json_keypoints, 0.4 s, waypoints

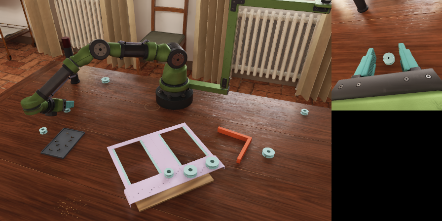R 245 -412 800, -84 -13 -53, -15 99 0, 52. Camera 1028 359 1478, -76 -30 -58, -35 93 -1
{"arm": {"points": [345.7, -397.1, 863.6, 250.2, -447.8, 800.3, 239.5, -376.5, 800.5]}}

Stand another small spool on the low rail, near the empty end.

{"arm": {"points": [345.7, -397.3, 842.6, 250.2, -448.0, 779.3, 239.5, -376.7, 779.5]}}
